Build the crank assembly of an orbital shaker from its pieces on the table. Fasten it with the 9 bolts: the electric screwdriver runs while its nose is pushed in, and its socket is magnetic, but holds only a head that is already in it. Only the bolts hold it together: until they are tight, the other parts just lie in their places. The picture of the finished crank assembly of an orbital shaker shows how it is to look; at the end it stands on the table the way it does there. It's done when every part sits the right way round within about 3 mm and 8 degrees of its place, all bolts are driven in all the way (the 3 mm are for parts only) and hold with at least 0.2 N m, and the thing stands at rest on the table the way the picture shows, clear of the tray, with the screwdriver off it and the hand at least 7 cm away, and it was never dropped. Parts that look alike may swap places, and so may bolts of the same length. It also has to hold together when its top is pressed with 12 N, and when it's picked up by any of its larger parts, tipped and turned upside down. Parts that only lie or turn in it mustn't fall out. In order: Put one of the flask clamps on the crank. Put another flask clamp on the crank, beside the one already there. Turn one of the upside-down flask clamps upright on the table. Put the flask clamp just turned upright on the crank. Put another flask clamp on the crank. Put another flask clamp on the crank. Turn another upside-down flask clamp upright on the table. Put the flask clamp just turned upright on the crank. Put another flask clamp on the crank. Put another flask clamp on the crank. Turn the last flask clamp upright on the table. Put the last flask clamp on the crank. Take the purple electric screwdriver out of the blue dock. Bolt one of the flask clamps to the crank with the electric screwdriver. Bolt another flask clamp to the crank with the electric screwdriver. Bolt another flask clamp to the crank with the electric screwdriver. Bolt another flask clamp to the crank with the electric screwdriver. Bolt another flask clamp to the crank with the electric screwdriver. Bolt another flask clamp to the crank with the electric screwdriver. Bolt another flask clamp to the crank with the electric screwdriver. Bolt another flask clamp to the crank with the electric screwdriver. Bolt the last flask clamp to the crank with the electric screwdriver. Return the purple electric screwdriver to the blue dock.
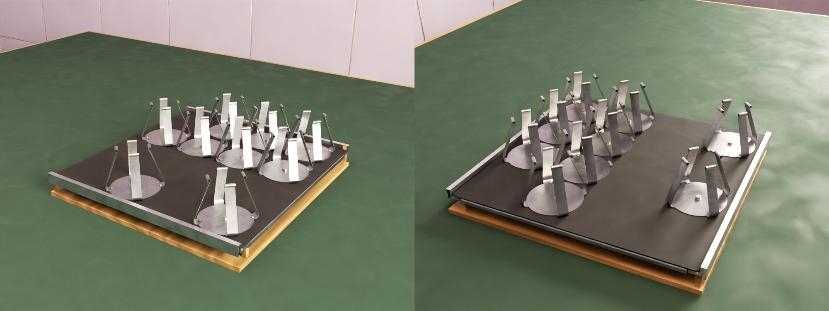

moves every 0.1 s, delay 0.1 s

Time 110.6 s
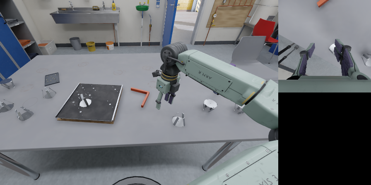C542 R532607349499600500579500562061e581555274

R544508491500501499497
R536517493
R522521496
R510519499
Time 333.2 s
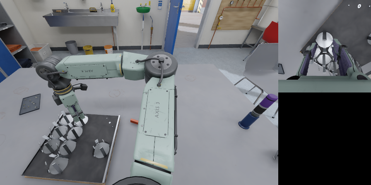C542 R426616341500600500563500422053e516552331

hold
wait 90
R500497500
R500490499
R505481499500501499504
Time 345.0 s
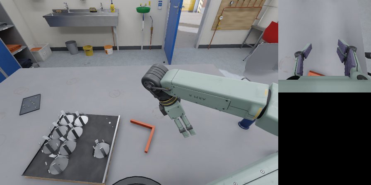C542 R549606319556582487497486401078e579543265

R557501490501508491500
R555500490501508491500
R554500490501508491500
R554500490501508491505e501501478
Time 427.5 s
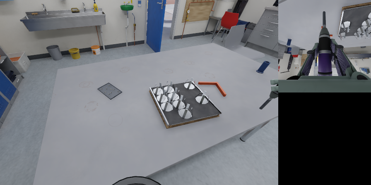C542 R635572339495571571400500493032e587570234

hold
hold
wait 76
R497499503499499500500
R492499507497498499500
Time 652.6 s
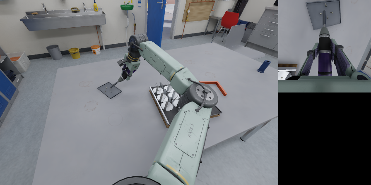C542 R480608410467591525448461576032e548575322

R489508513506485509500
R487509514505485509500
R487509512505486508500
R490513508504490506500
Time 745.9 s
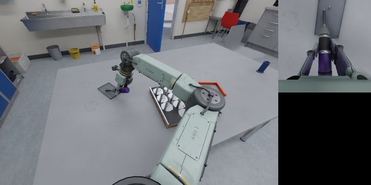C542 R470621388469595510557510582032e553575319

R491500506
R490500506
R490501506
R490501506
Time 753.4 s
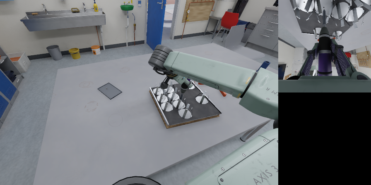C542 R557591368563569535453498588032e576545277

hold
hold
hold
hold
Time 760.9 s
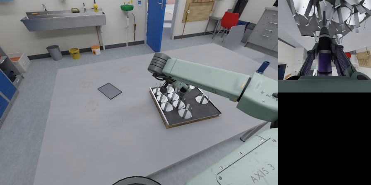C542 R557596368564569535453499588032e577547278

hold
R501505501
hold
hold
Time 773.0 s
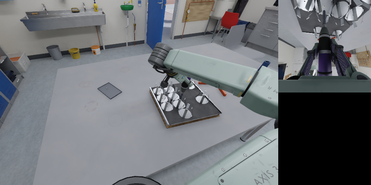C542 R557588368564569535453498588032e576543277

R501472500
R500469501
R499471501e496491500
R499478501e499498502
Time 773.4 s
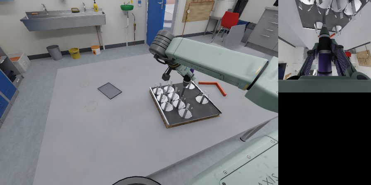C542 R557578368564569535453498588032e574539275

R500487500
R500494500e500503501
hold
R500499500
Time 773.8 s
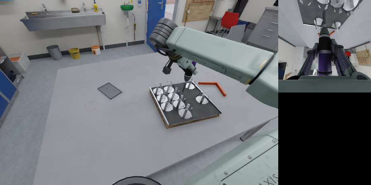C542 R557571368564569535453498588032e574539276

hold
hold
B502498500
B506492500
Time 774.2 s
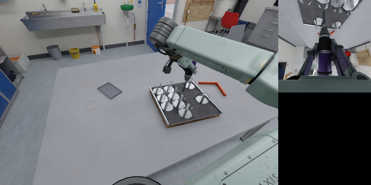C542 R557571368564569535453498588032e574539276

B513483500
B520475500
B525468500
B527465500
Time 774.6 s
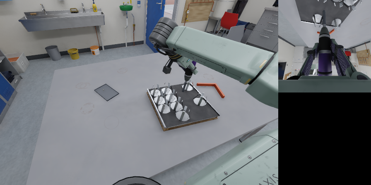C542 R557571368564569535453498588032e574539276

B529462500
B528464500
B526467501
B521473501
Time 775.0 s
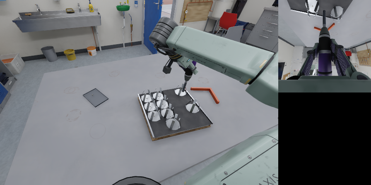C542 R557571368564569535453498588032e574539276

B516479500
B509488500
hold
hold
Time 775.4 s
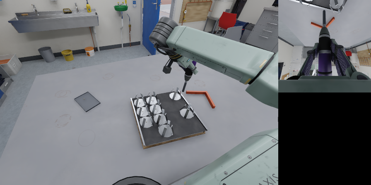C542 R557571368564569535453499589032e573539276

hold
hold
hold
hold
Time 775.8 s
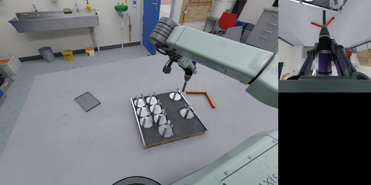C542 R557571368564569535453498588032e574539276

hold
hold
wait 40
R495500500500498500500
R489500501500496500500
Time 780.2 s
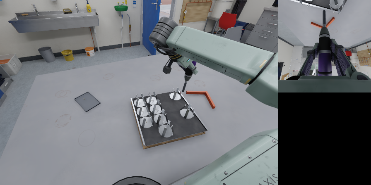C542 R557571368564569535453498588032e574539276

R477501503500492500500
R466502504500487500500
R457504505500484500500
R454505504500482500500
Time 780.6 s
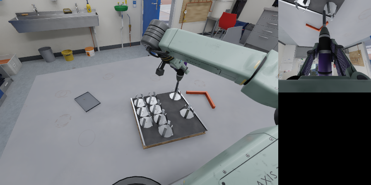C542 R546572369558569544441498580032e573539277

R454504504500482500500e499507511
R455502504500481501500
R454501505500481501500
R452500506500481500500
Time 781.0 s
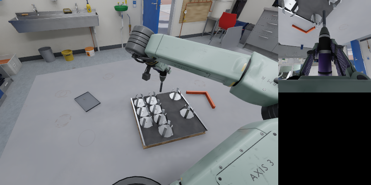C542 R526574371544569558421498562032e572541282

R451499506500481500500e494509521
R452498505500481500500e495520527
R451499505500481500500
R453500506500482500500
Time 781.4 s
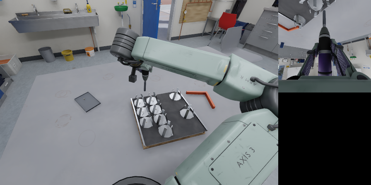C542 R505574374526569568407499537032e569546291

R454501507500482500500e490508518
R454504507500481501500
R454507507500480501500
R452508506500481500500
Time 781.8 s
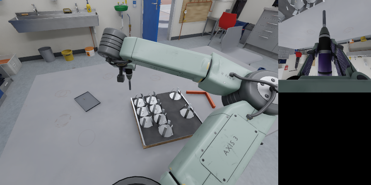C542 R485575377507569572401499511032e564548300

R452510504501481500500
R455511504501481501500
R455512505500481501500
R455512505500481500500e485516521
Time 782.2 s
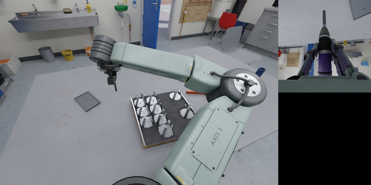C542 R465580379486569571402499483032e559552308

R455511505500481500500
R456510505500481501500e484509516
R455510504500481501500
R455510505500482500500
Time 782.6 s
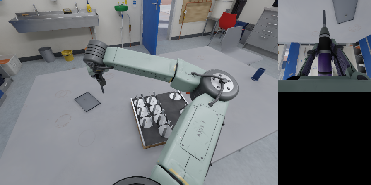C542 R446585382468569564410498456032e552558316

R454512505500481500500
R455512503501482501500
R457512502501482501500
R460510502500484500500
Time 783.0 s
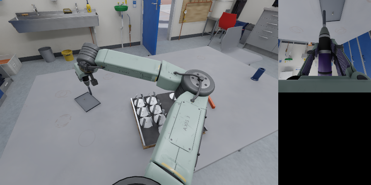C542 R426591383451569553425499433032e542563324

R470507502500488500500
R482503501500492501500
R493500501500496501500
R498499500
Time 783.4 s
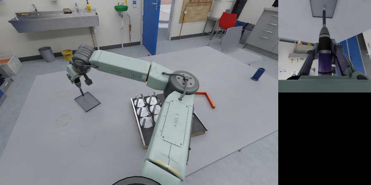C542 R415594384443569545437498422032e534567329

hold
hold
R501499500
hold
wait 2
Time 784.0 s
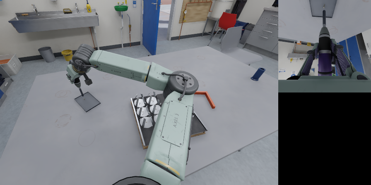C542 R414594384443569544437498422032e534567329

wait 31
R500502500
R499506501500501500500
R499510501
R499511500500501500500
R499509500
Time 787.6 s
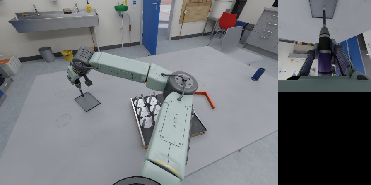C542 R414596385443569545437498423032e534568329

R499505500
R500503499
R501503499
R501502500
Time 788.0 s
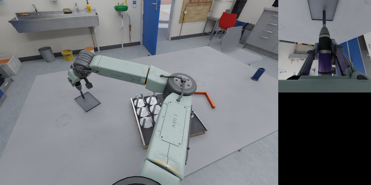C542 R414600385443569545436498423032e534569329

R500501501
R500501501500503500500
R501501500500506500500
R500501500500510499500
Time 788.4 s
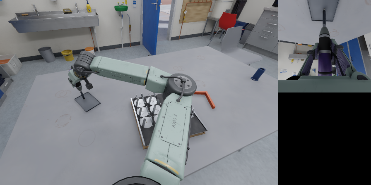C542 R414600385444569546435498424032e533570329

R500501500500514499500
R500501500500517499500
R501501500500518500500
R501501501500518500500
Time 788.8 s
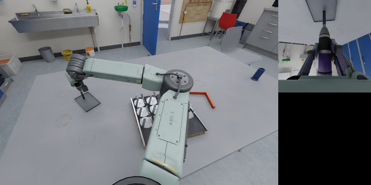C542 R414600385454569556422499438032e530566330

R501501501500518500500
R501501500500518500500
R501500500500519500500e476495505
R500500500500518500500
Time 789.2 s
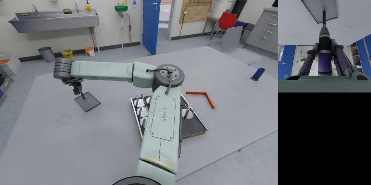C542 R414600385470569566408498461032e522562332

R500500500500518500500
R500500501500518500500
R500500501500517500500
R500500500500518500500
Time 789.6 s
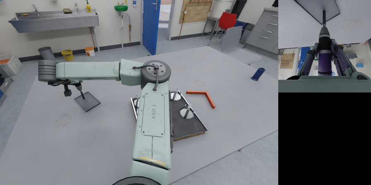C542 R415600385489569572401498487032e511559334

R501500499500518500500
R501500499500518500500
R500500500500518500500
R500500500500518500500
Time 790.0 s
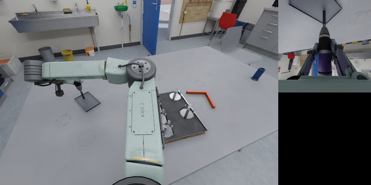C542 R415600385509569572401498514032e500558334

R500501500500518500500
R500501500500516500500e475497497
R500500499500512500500
R500497500500507500500e488493497
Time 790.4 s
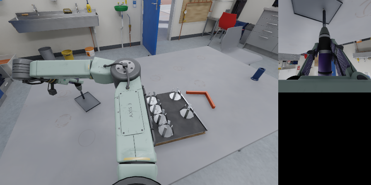C542 R415600385527569567408498539032e488557334

R500493500
R502490504497501502500
R506492509493502505500
R511497514489502508500
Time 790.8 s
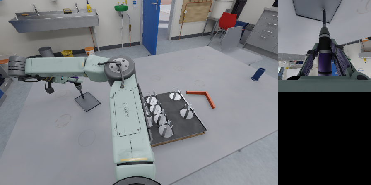C542 R415598386531570564411498545032e486555333

R512501516486502509500
R513503518485502510500
R512505517485502510500
R513507516486502510500
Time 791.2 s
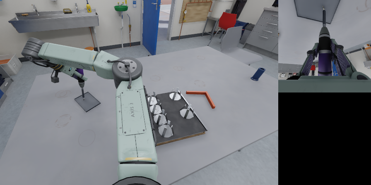C542 R420599392523585547413496549032e491558334

R512508515486502510500
R513509515486503510500
R514510516486503511500
R513511514487503511500
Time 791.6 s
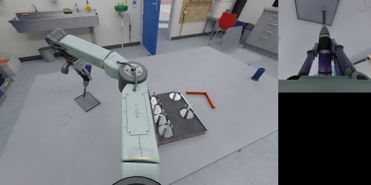C542 R426602399510596527415494553032e494562335

R513513513487503512500
R513514510488503513500
R513515509488503513500
R512515508488503512500
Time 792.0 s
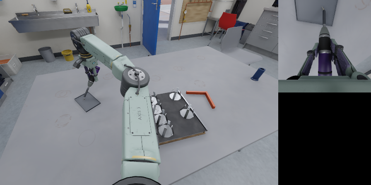C542 R431608404493600507419490558032e496568336

R511515507488503512500
R510516505489503511500
R507518504491502508500
R504515502495501505500
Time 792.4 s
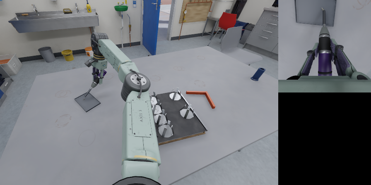C542 R436615407475596490424487564032e496574337

R501509500
R502504500
R500501500500500500500
hold
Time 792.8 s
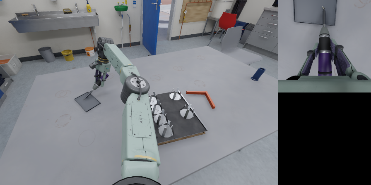C542 R437620408471595486425486565032e496577337

hold
hold
hold
hold
